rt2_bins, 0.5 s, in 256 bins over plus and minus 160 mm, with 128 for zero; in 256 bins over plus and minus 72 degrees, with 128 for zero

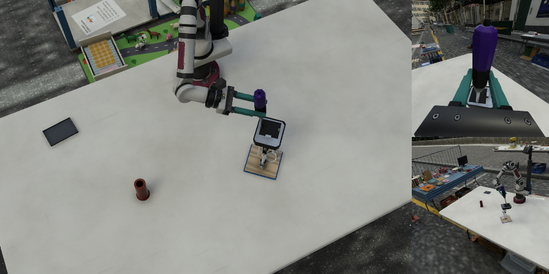R 426 16 334, 52 82 -23, 82 -56 -14, 34. Camera 1059 -482 1519, -45 22 -87, 45 90 -1

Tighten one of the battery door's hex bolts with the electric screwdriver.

0 128 129 126 128 128 128 254
